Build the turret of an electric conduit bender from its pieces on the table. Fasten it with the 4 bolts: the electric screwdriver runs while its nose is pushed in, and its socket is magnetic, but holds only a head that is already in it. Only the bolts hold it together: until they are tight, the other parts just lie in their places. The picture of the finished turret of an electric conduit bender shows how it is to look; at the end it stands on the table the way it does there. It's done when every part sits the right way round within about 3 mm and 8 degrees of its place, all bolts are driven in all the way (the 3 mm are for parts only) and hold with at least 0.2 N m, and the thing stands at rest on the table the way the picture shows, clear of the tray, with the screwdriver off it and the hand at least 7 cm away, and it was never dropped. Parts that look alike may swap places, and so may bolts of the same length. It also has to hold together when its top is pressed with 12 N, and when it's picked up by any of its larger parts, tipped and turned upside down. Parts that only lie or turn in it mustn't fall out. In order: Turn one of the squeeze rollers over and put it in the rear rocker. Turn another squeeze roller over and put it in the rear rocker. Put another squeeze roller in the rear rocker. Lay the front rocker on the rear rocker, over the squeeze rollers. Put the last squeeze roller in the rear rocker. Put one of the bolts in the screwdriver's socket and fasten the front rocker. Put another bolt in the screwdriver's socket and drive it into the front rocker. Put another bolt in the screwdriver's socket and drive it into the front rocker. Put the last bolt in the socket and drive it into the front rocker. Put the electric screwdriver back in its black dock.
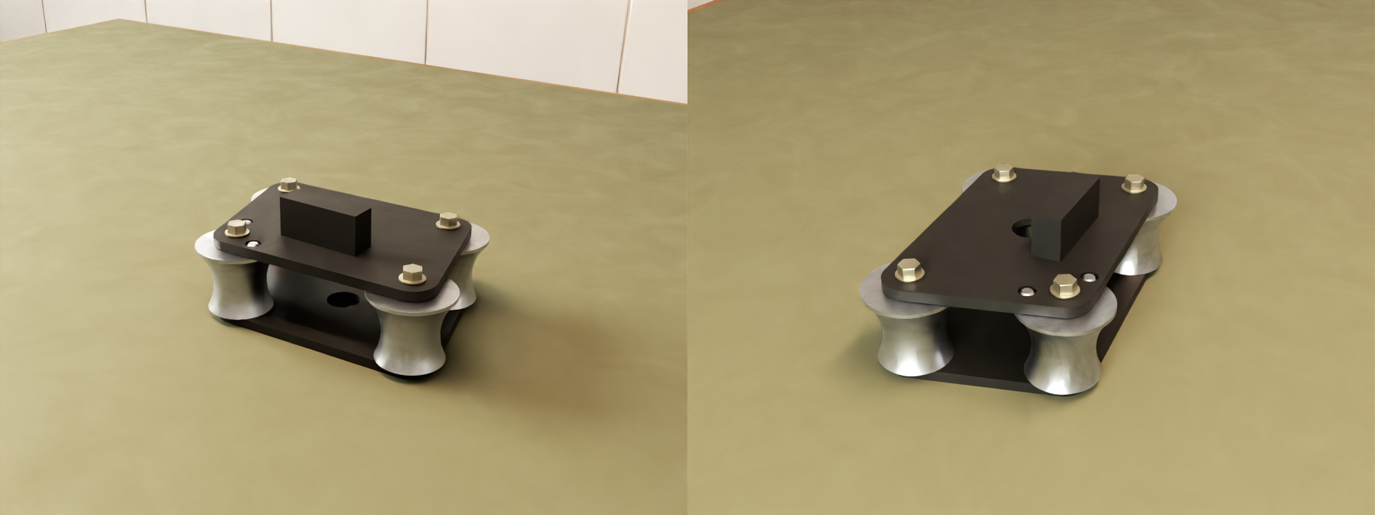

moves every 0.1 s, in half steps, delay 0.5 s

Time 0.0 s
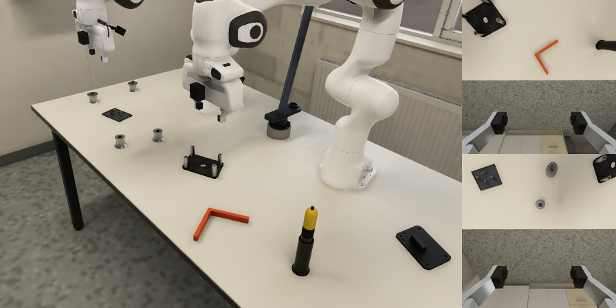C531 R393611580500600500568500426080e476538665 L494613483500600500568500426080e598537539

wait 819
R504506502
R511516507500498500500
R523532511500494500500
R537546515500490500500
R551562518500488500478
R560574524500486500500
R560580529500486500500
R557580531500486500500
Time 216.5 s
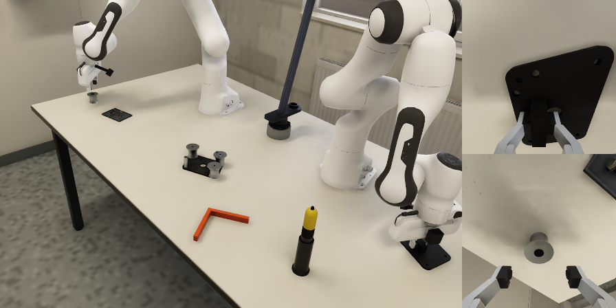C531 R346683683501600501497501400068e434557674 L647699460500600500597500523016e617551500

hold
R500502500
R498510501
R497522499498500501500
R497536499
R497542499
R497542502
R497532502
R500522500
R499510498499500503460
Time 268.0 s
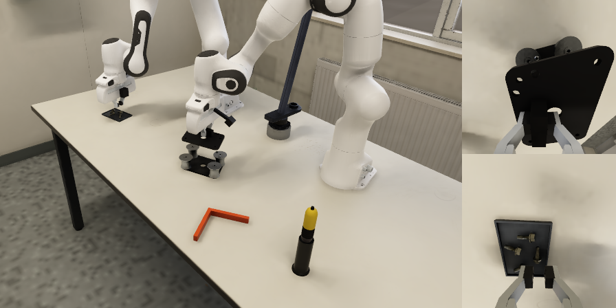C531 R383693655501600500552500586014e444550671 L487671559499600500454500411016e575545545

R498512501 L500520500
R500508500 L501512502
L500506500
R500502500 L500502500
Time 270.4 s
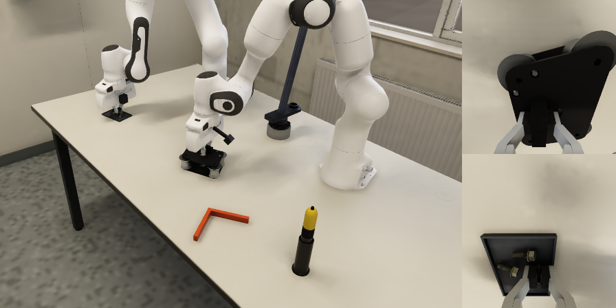C531 R382700655501600500555500584004e438554673 L487688559500600500454499411016e563552544

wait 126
L499496498
hold
hold
hold
hold
hold
Le496502490
hold
hold
hold
hold
hold
hold
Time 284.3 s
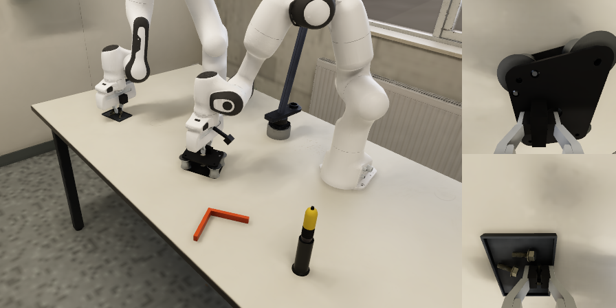C531 R382700655501600500555499584004e438554673 L487688559500600499454499411016e563552543

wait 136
L500502500500498500516
hold
hold
L500502500
hold
hold
L500496500
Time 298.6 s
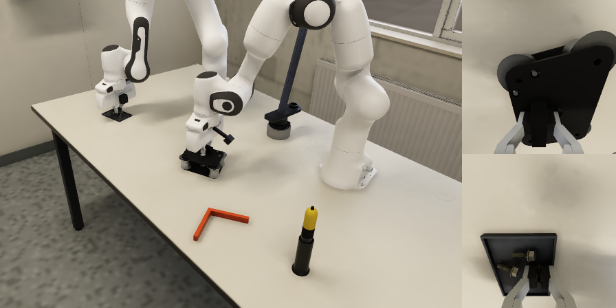C531 R382700655501600500555500584004e438554673 L487688559500600500454500411016e563552543

L500488500500502500500
L502474496500500500500
L507454489500494500500
L514438477500488500500
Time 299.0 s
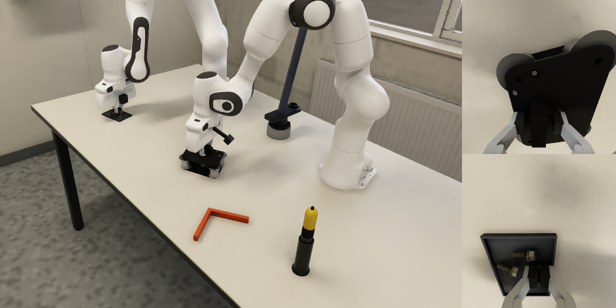C531 R382700655501600500555500584004e438554673 L487688559500600500454499411032e562552543

L524432459500480500500
L536436440499472498518
L543442424499468498500
L549450416501466497500
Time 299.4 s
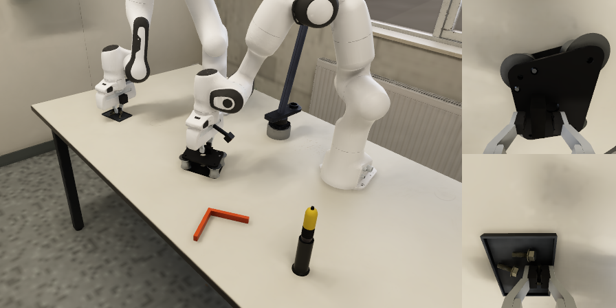C531 R382700655501600500555500584004e438554673 L488683558500600500456499410032e567549543

L555456410502466499500
L555460410500466500500
L555462410499466498500
L555464410499466498500
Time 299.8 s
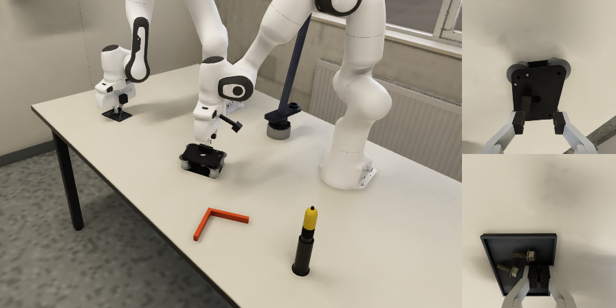C531 R382700655501600500555500584004e438554673 L494669547499600499472499404049e582541544

L555464410499466498500
L554464408501466497500
L552466405501466497500
L550468401499466498500
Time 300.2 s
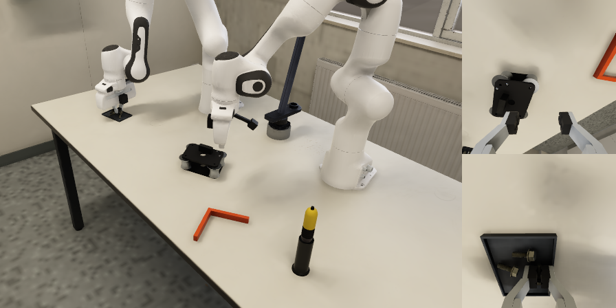C531 R382700655501600500555500584004e438554673 L506660528499600500497500400050e597537545

L551470400499466498500
L554472401500466500500
L555474403500466500500
L556474404499466498500
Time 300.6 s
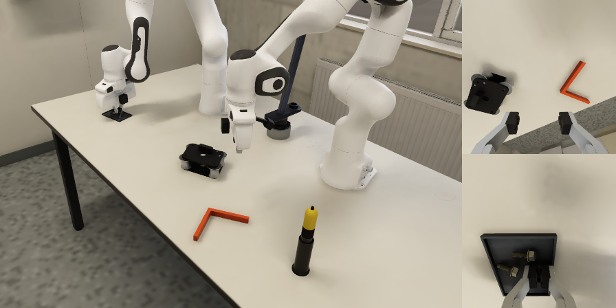C531 R382700655501600500555500584004e438554673 L517653509500600500521500402050e608536546

L557476406499466498500
L558476408499466498500
L556476404499466498500
L555480403499466498500
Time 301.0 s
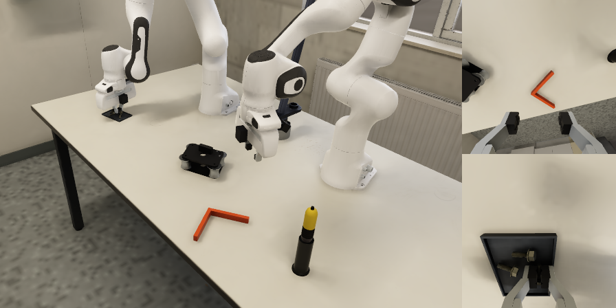C531 R382700655501600500555500584004e438554673 L528647489499600500544501410050e613536547

L557486402499466498500
L557492402500466500500
L555498403500466500500
L549502409499468498500
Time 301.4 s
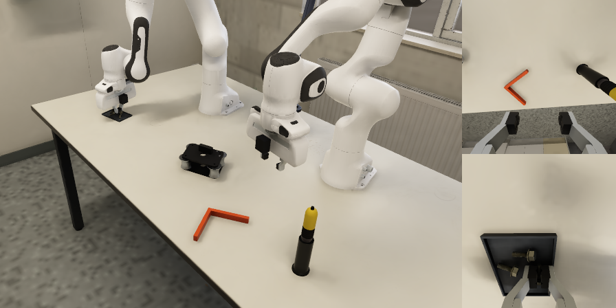C531 R382700655501600500555500584004e438554673 L540642470500600500565500424050e614536546

L543508424499472498500
L534516444497478499500
L520520464497486499500
L509516480
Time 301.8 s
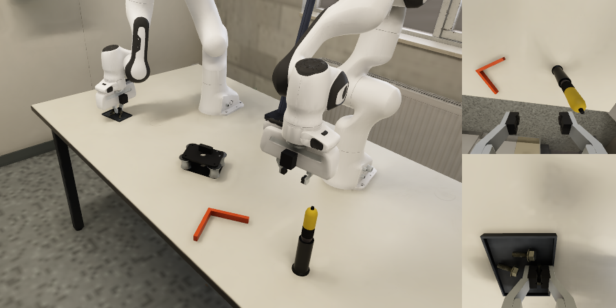C531 R382700655501600500555499584004e438554673 L552640449500600501582501442050e610537539

L503508493500498500500
hold
hold
L500500500
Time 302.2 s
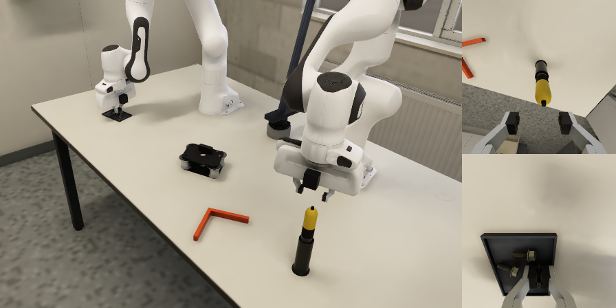C531 R382700655501600500555499584004e438554673 L559642437500600500590500457050e606538532

hold
hold
hold
hold
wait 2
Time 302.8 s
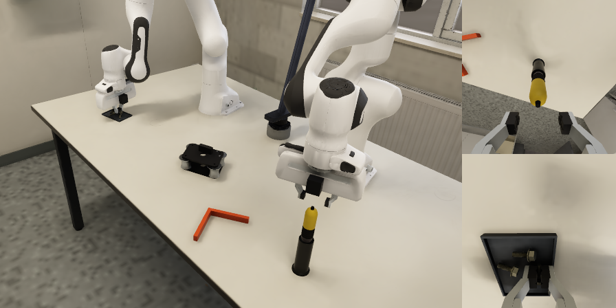C531 R382700655501600500555500584004e438554673 L560643436500600500590500457050e605538531

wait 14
L500504500
L500512500
L498524501
L498534501
L498540501
L498544501
L499538503
L501530502
L500518500
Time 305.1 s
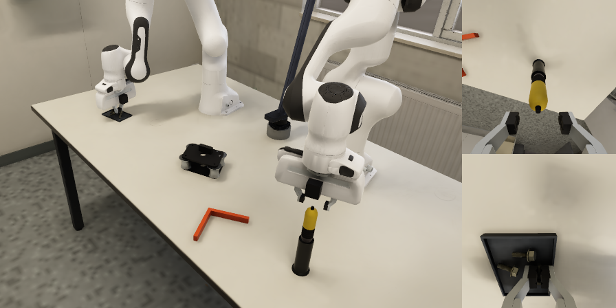C531 R382700655501600500555499584004e438554673 L559648436500600501590500457050e604538529

L500512500500500500460
L500506500498500501460
L500502500500500500460
L500500500500500500460
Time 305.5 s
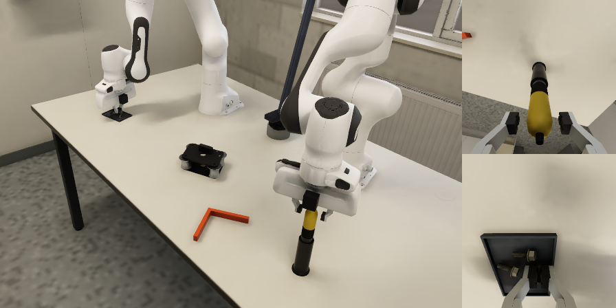C531 R382700655501600500555499584004e438554673 L559656436500600500590500457050e601539526

L499498498500500500469
hold
hold
hold
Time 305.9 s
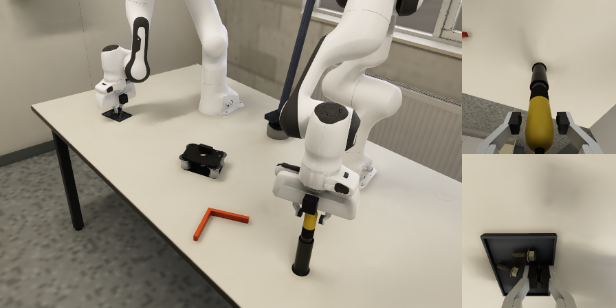C531 R382700655501600500555500584004e438554673 L559658437500600500590500457031e600540525

L500500500
hold
hold
hold
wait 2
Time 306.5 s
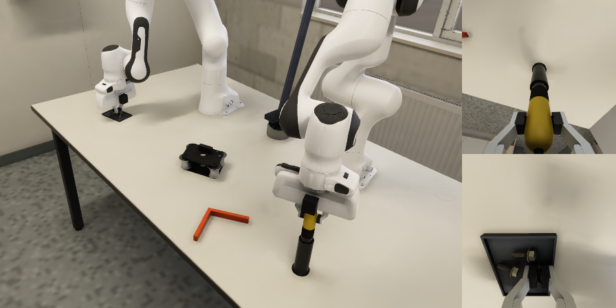C531 R382700655501600500555500584004e438554673 L559658437500600501590500457031e600540525

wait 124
R500494500 L500494500
R500484500 L500486500
R502464496498500497500 L500468500
R509444492494500490500 L500448500
R517428482488500481500 L500434500
R526420470484500474500 L502424499
R536420452481500469500 L501422502
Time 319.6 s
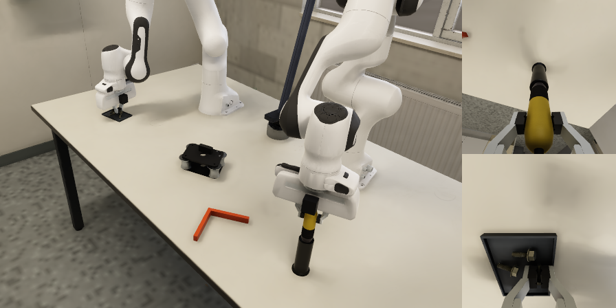C531 R382699655501600500555500584004e439553673 L559657437500600500590500457031e600539525

R545428440479500466500 L500418500
R553438430478500464500 L495420503500502500500
R560444421478498464500 L489422509500506500500
R561448416477498467500 L479428523500512500500
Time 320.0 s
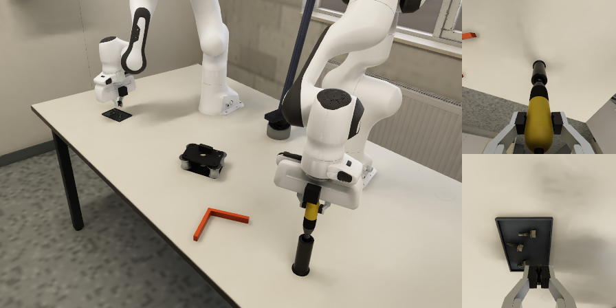C531 R385687653509599494555499584004e451546676 L559646437500600500591500457031e605538531

R563454412476498465500 L469436538502520499500
R566464413476500465500 L459448556502528499500
R574476415478500464500 L449460574500532500500
R580484416478500464500 L442468585500534500500
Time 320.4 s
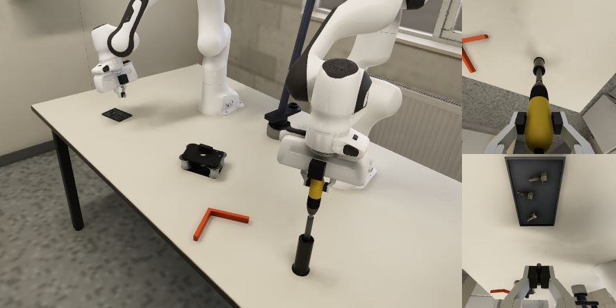C531 R395673640531593481555499583004e460541674 L559630437500600500590500457031e611537538

R580490416476500465500 L441472590500536500500
R577496420476500465500 L440476589500536500500
R578504421476500465500 L438482590500536500500
R578508421477500467500 L437488588503536501500
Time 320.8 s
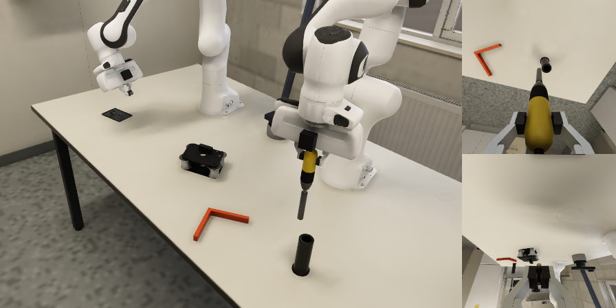C531 R408664622552579467554499584004e462541671 L552617446500600500582500443031e616537545

R581512422477500467500 L436488586503534501500
R583514428480500468500e436536495 L436486586501534502500
R583514433481500469500 L432484589500536500500
R578510440484502474500 L434484587500536500500
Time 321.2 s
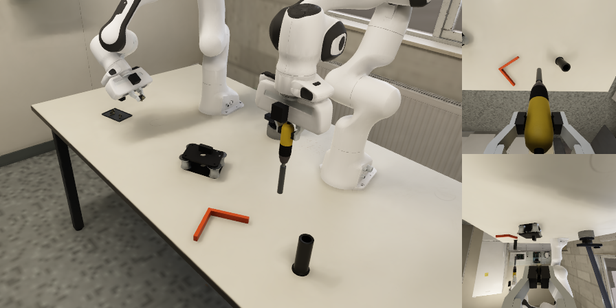C531 R425662605569559457554499584004e456543669 L539612465500600499564499423031e620537552

R575508449486502481500 L436490586500534500500
R557506463493502488500 L439492584501534502500
R539506476497500495500 L437492585501536502500
R521504489 L436488584501536502500
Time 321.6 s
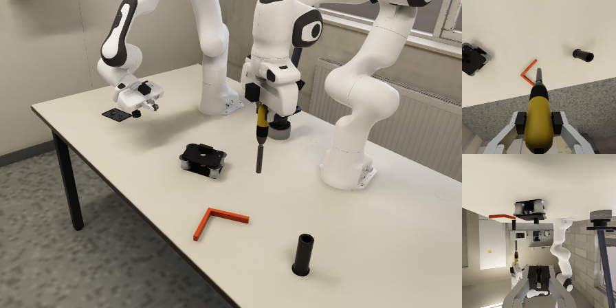C531 R441665590580535451553499585004e444550668 L526610483500600500543500409031e622538553

L435490585500534500500
L436492586500534500500
L438494590500534500500
L441498590501528502500
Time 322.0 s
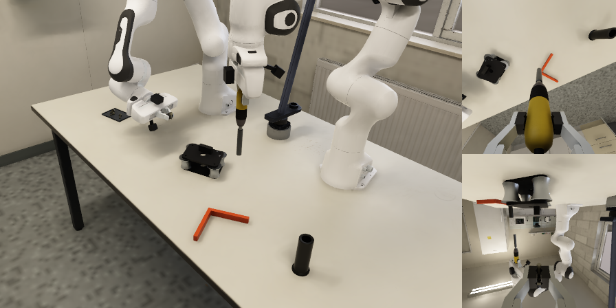C531 R455666581583521448553499585004e439554665 L512608501500600500518500402031e620537552

L440502589501520502500
L441504588500514500500
L446502587
L444500588
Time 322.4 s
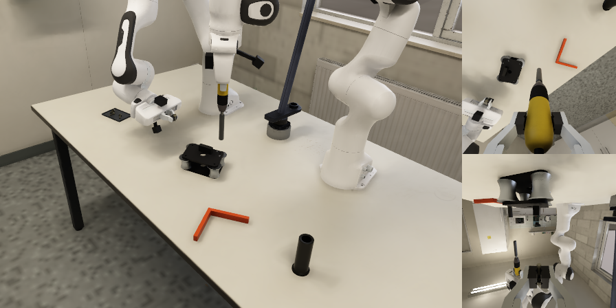C531 R457667580583521448553499584004e439554665 L499606520500600499492499400031e613537550

L438500587
L436502586
L437504585
L437510585
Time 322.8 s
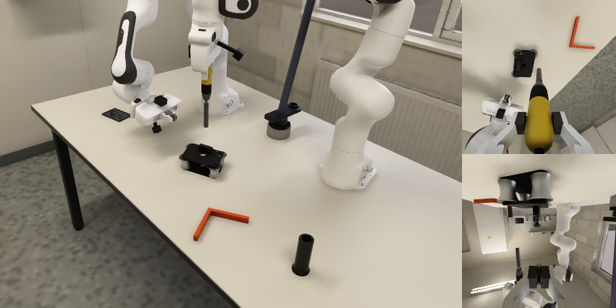C531 R457667580583521448553499585004e439554665 L486606538501600499478499402031e604537549

L435516582
L438520575
L448524565
L463524551
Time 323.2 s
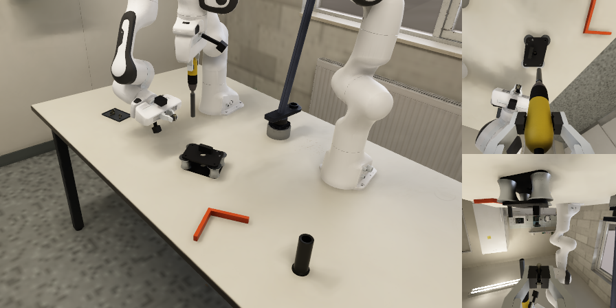C531 R457667580583521448553499585004e439554665 L473607557500600499479499402031e590539548

L478522532
L489514516
hold
hold
